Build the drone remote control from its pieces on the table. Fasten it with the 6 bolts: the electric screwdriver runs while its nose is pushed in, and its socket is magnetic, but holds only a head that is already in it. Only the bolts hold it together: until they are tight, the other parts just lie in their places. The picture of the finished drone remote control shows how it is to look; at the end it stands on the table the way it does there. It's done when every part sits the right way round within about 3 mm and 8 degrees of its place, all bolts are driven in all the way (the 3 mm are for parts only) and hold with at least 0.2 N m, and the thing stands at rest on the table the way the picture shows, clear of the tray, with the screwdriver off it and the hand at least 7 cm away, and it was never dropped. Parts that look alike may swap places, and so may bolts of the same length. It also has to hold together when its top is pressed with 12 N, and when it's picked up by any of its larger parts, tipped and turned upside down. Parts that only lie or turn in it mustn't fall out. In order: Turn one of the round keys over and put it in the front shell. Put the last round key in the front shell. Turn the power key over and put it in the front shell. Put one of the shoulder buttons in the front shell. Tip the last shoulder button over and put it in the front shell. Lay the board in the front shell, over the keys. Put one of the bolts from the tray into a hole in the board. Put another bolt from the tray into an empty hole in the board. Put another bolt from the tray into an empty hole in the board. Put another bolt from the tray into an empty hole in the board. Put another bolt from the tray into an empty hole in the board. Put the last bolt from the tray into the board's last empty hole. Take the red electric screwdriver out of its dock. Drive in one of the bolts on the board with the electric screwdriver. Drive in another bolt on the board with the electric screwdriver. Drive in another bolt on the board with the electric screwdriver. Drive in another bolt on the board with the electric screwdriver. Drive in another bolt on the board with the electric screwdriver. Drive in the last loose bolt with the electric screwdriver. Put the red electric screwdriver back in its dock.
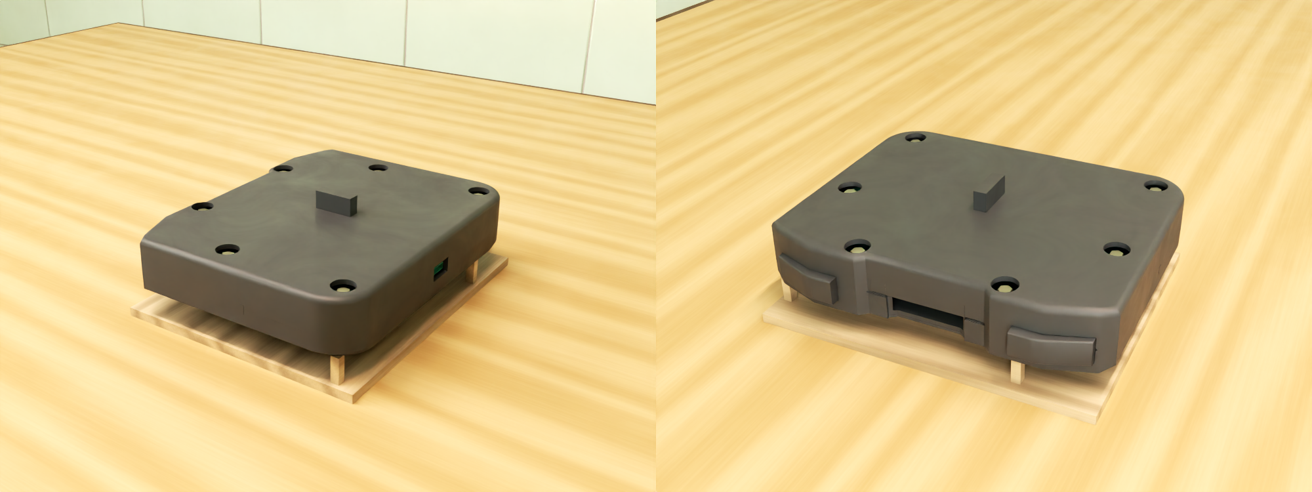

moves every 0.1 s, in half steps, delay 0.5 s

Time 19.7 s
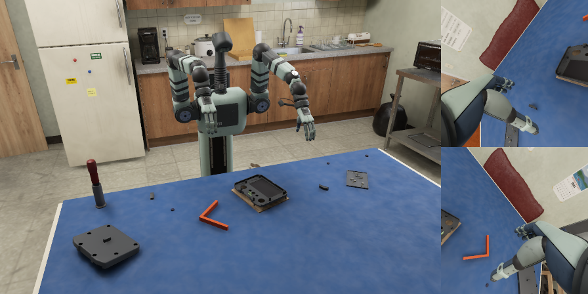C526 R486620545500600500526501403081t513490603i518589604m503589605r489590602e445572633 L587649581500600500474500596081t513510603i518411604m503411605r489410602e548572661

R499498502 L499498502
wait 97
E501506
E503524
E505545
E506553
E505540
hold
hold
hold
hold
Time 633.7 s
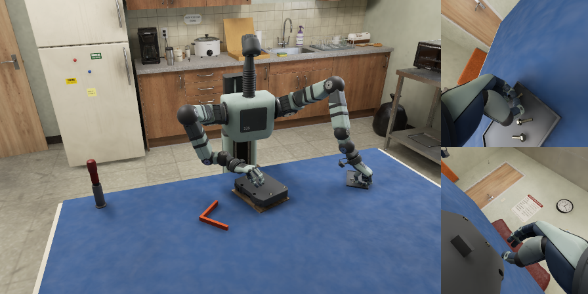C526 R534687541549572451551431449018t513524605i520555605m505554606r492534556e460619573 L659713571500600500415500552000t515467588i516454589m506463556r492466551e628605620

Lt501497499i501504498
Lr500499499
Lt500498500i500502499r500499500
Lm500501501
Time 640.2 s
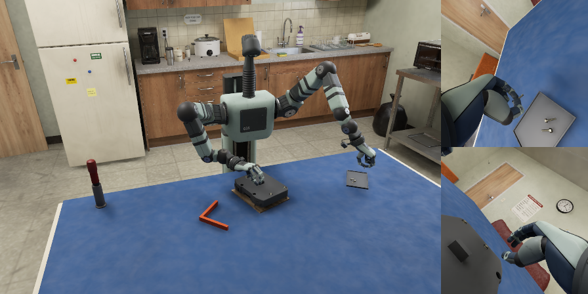C526 R533685543549572451551431448018t513524605i520555605m505554606r492534556e460616577 L659689573500600500415500552000t515467590i516455591m506463558r491466551e620590633

B462500500
B475500501
hold
hold
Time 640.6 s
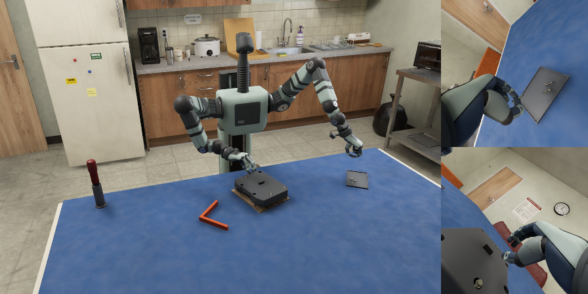C526 R527683567549572451551430449018t513524605i520555605m505554606r492534556e454616597 L652688597500600499415501552000t515467590i516455591m506463558r491466551e615590654

hold
hold
hold
hold
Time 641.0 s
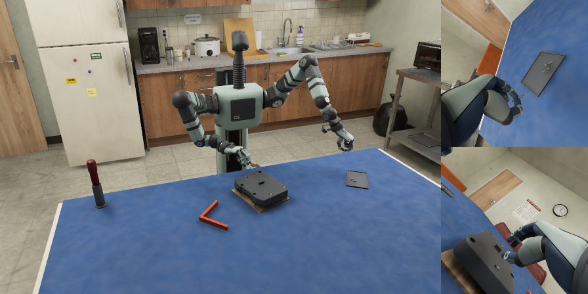C526 R523683581549572451551430449018t513524605i520555605m505554606r492534556e450616613 L649688611500600499415501552000t515467590i516455591m506463558r491466551e610590670

hold
hold
L500500500
hold
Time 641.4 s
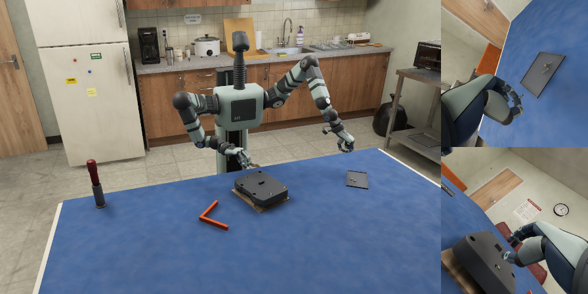C526 R524684579549572451551431449018t513524605i520555605m505554606r492534556e450616613 L649688610500600500415500552000t515467590i516455591m506463558r491466551e610590670

hold
hold
hold
hold
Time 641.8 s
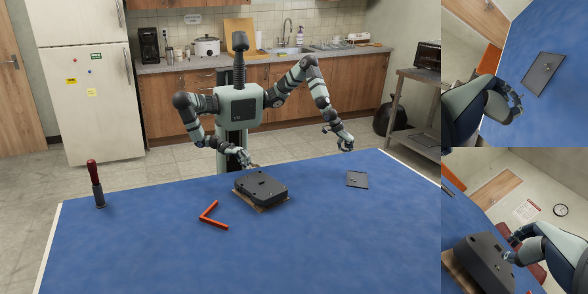C526 R524684579549572451551431449018t513524605i520555605m505554606r492534556e450616614 L649688610500600500415500552000t515467590i516455591m506463558r491466551e610590670

hold
hold
hold
hold
hold
Li500501499
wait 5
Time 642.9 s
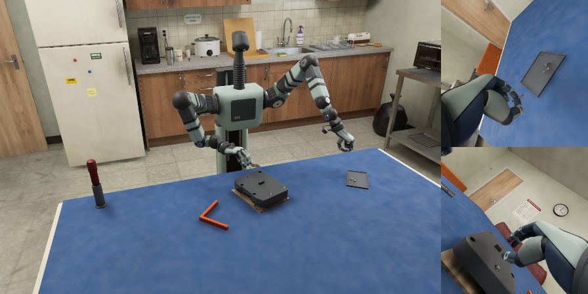C526 R524684580549572451551431449018t513524605i520555605m505554606r492534556e450616614 L649688610500600500415500552000t515467590i516455591m506463558r491466551e610590670

R494498499500498500500 L494498499500504498500
R485496492500494500500 L482496496504514496500
R471496485500488500500 L471494493507524495500
R460496478500482500500 L461492492507532495500
R454500473500482500500 L457492490509534493500
R458504476500484500500 L457492490509534491500
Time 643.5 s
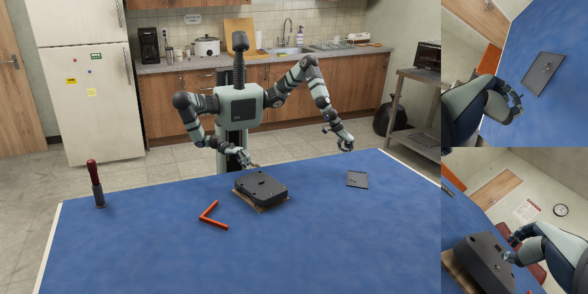C526 R524684580549572451551431449018t513524605i520555605m505554606r492534556e450616614 L649688610500600500415500553000t515467590i516455591m506463558r491466551e610590670

R466510482500490500500 L457494492507536491500
R481514490500496500500 L459494492507536493500
R492512497 L459494492507534493500
L457494490505534490500
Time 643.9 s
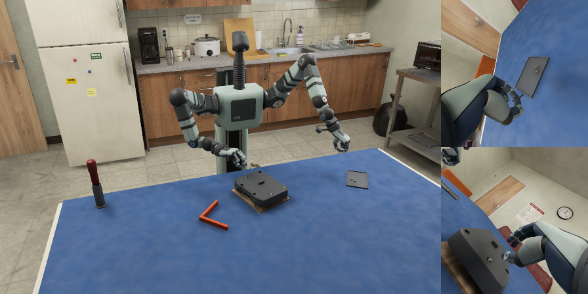C526 R517683575554572456556431455018t513524605i520555605m505554606r492534556e446613616 L642687608505600504427501568000t515467590i516455591m506463558r491466551e608588670

R500500502 L455496489503536488500
L455494489503536488500
L455494489503534490500
L457494490503534490500
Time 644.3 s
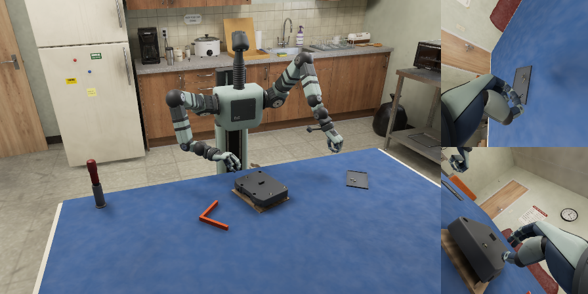C526 R511686572556572460559431458018t513524605i520555605m505554606r492534556e442614617 L633686606513599508448500585000t515467590i516455591m506463558r491466551e604586670

L459494490503536488500
L455494491501536488500
L455492491499534490500
L455494491499534490500
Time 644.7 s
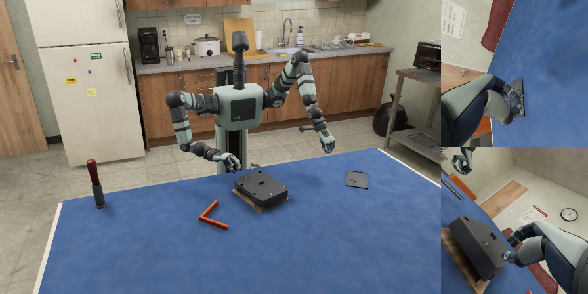C526 R511686572556572460559431458018t513524605i520555605m505554606r492534556e442615617 L624685603523597506473501596000t515467590i516455591m506463558r491466551e599584670

L454496493499536488500
L456496494497536488500
L454496493497536490500
L456494494495534489500
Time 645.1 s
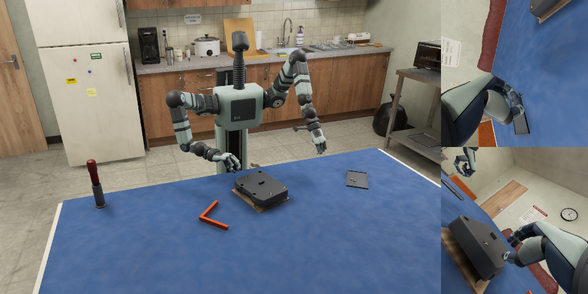C526 R511686572556572460559431458018t513524605i520555605m505554606r492534556e442615617 L614683600533595500500501600000t515467590i516455591m506463558r491466551e596583670

L456496494495534489500
L454496493495534491500
L455496491495536491500
L455498491493536491500
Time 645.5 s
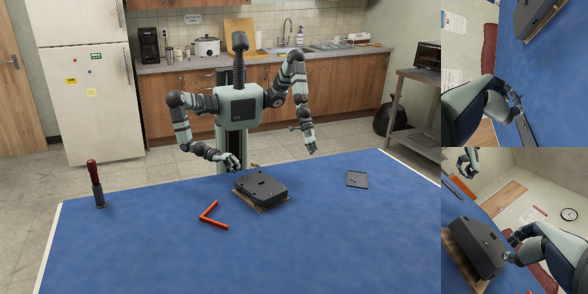C526 R511686572556572460559431458018t513524605i520555605m505554606r492534556e442615617 L604682598540591488527501596000t515467590i516455591m506463558r491466551e593582670

L455498491493534491500
L454498493493534491500
L454496493491536491500
L455496491491536493500
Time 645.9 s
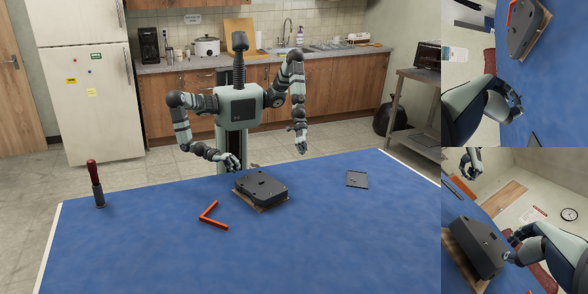C526 R511686572556572460559431458018t513524605i520555605m505554606r492534556e442615617 L594681595541587474551501586000t515467590i516455591m506463558r491466551e592582670

L455496491491534493500
L455498491490534495500
L453498489488536495500
L451498489488536495500
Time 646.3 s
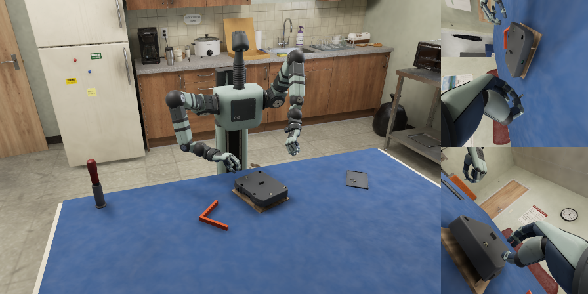C526 R511686572556572460559431458018t513524605i520555605m505554606r492534556e442615617 L584681592539582459573500569000t515467590i516455591m506463558r491466551e593583669

L449498489490534497500
L449500489490534497500
L445502488488536497500
L443502488488536499500i500501500
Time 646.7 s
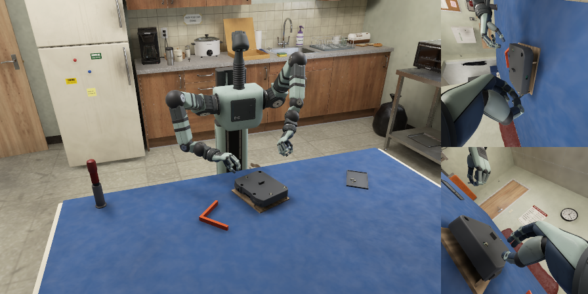C526 R511686572556572460559431458018t513524605i520555605m505554606r492534556e442615617 L573680589529577443588501547000t515467590i516455591m506463558r491466551e595585666

L443504488488532499500
L435508485488532501500
L431514483490528501500
L438524482494516499500
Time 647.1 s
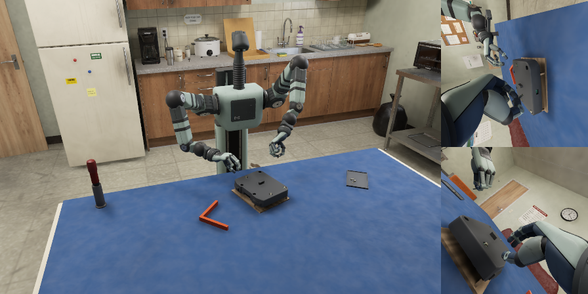C526 R511686572556572460559431458018t513524605i520555605m505554606r492534556e442615617 L561680586515571431598500521000t515467590i516455591m506463558r491466551e596588662

L449528487498508500500e477534466
L467524493i500502499
L486518499
hold
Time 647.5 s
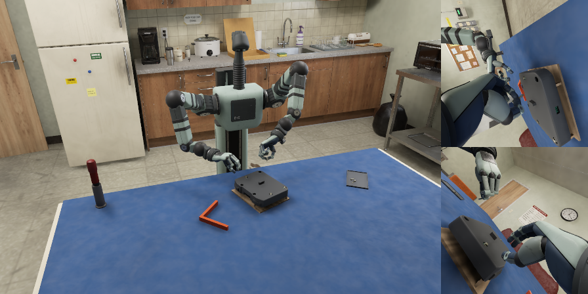C526 R511686572556572460559431458018t513524605i520555605m505554606r492534556e442615617 L546682582497565424600501496000t515467590i516455591m506463558r491466551e594594655

hold
L502498502
hold
hold
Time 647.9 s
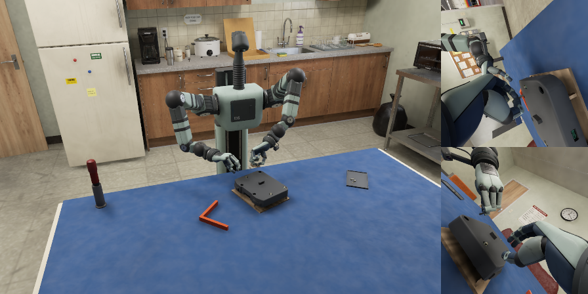C526 R511687572556572460559431458018t513524605i520555605m505554606r492534556e442615617 L536687579492564423600500491000t515467590i516455591m506463558r491466551e589601648

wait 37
L502502504
L507510507
L515518510
L517520510
L515520510
L509516507
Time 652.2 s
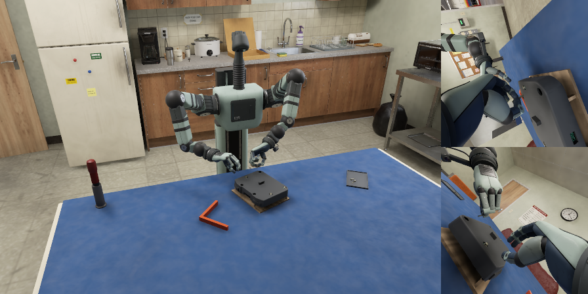C526 R511686572556572460559431458018t513524605i520555605m505554606r492534556e442615617 L536688579493564423600500491000t515467590i516455591m506463558r491466551e589601647

L504512504t501498499
L502510502
L502508502
L502504502498500500500
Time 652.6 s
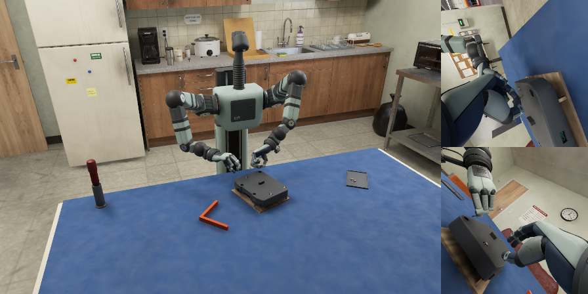C526 R511686572556572460559431458018t513524605i520555605m505554606r492534556e442615617 L538691580493563423600500491000t515467590i516455591m506463558r491466551e591603646

Lt500498499
hold
hold
hold
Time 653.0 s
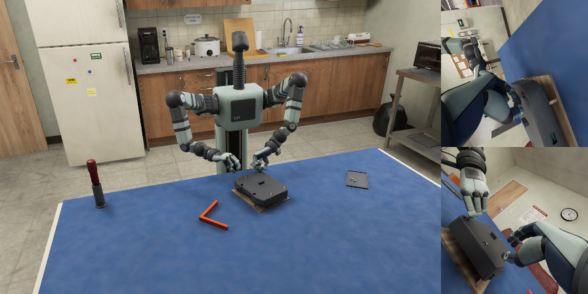C526 R511686572556572460559431458018t513524605i520555605m505554606r492534556e442615617 L540695581493564423600500491000t515467590i516455591m506463558r491466551e592606645

hold
hold
hold
hold
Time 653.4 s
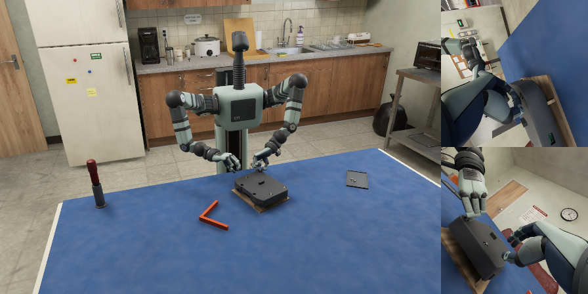C526 R511686572556572460559431458018t513524605i520555605m505554606r492534556e442615617 L540695581493563423600500491000t515467590i516455591m506463558r491466551e592606644

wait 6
L500500502
hold
L500502502
hold
L502502502
L502502502496500502500
L502500502492500501500
L502500504488500501500
L502498504486500501500
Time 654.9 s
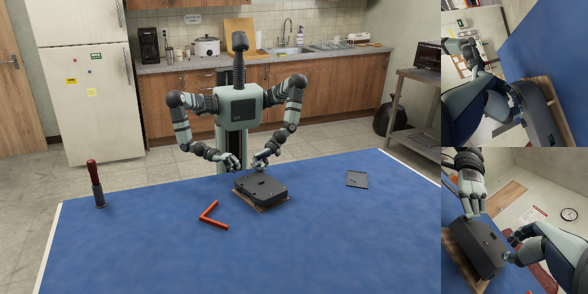C526 R511686572556572460559431458018t513524605i520555605m505554606r492534556e442615617 L539696581493563423600500491000t515467590i516455591m506463558r491466551e591607644

L501500506484500502500
L501500506484500502500
L502500504484500500500
L502500504484500500500
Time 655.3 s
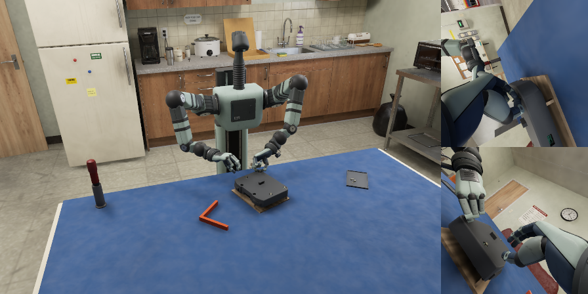C526 R511686572556572460559431458018t513524605i520555605m505554606r492534556e442615617 L540696581492560420600500491000t515467590i516455591m506463558r491466551e592608643

L501498506484500502500
L501498506484500502500
L502498504486500503500
L500500504488500501500t500499499i500501499
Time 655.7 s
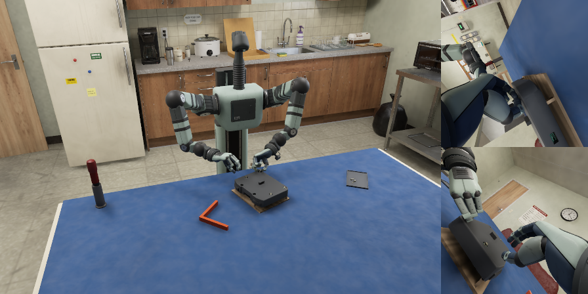C526 R511686572556572460559431458018t513524605i520555605m505554606r492534556e442615617 L540696581492550414600500490000t515467590i516455591m506463558r491466551e594611642

L500500504492500499500t500499500i500501500
Lt500501500i500499500
hold
L502498502t500502500
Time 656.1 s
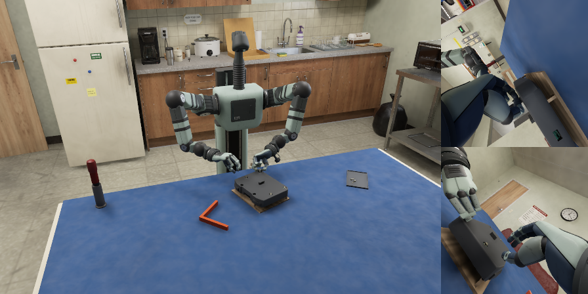C526 R511686572556572460559431458018t513524605i520555605m505554606r492534556e442615617 L540696582491539408600500490000t515467590i516455591m506463558r491466551e596616641

Lt500504500i500496500m500500501r500500501
Lt499505500i499494500m500500502r500500502
Li499495500m500500503r500500503
hold
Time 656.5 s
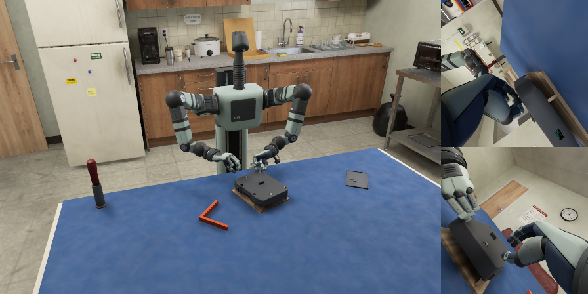C526 R511686572556572460559431458018t513524605i520555605m505554606r492534556e442615617 L539696582491535407600500490000t515467590i516454591m506463558r491466551e597619640

Lt500501500m499501502r500500502
hold
L502488502
L502476502502500500500t500501500i500499500m500500501
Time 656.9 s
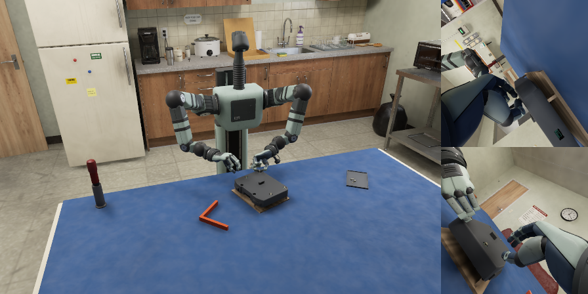C526 R511686572556572460559431458018t513524605i520555605m505554606r492534556e442615617 L540696582491535407600500490002t515471590i515450591m506463559r491466553e597618640

L500464502512500499500
L500456502524502498500
L500450500532502497500t500502500i500498500
L502450498534500497500
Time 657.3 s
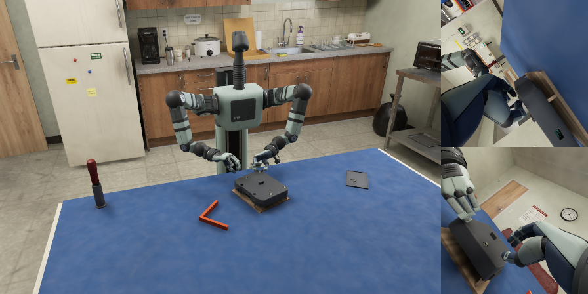C526 R511687572556572460559431458018t513524605i520555605m505554606r492534556e442615617 L540695582491535407600500490004t515473590i515448591m505464562r491466555e597618640

L502458498528498497500t500502500
L502468500522498498500
L502482500512500499500
L502492500504500500500
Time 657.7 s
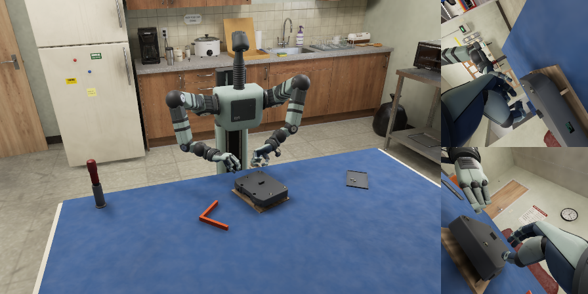C526 R511686572556572460559431458018t513524605i520555605m505554606r492534556e442615617 L539688582491546412599500489005t514474590i515447591m505464562r491466555e595608644

hold
hold
Li500499500
hold
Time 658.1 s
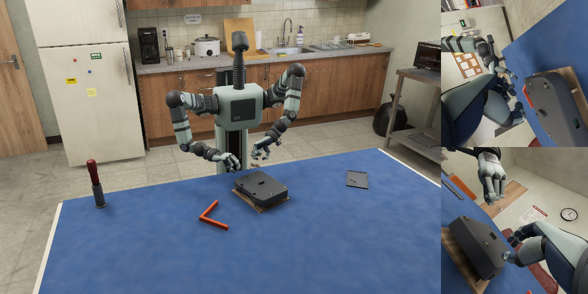C526 R511686572556572460559431458018t513524605i520555605m505554606r492534556e442615617 L540680582492563423600500490008t514475590i515446591m505464562r491466555e590596652

hold
hold
hold
hold
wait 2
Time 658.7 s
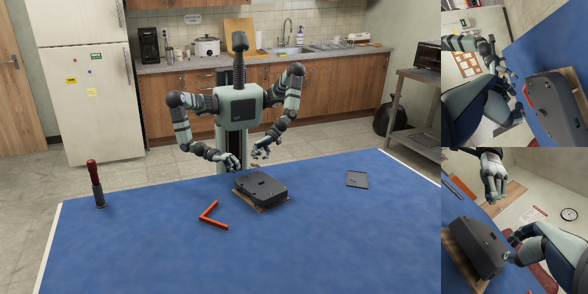C526 R511686572556572460559431458018t513524605i520555605m505554606r492534556e442615617 L540680581492564423600500490009t514476590i515445592m505464562r491466555e590595653

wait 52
B501500500
B508500500
B519500500
B531500500
B540500500
B545500500
B548500500
B548501499
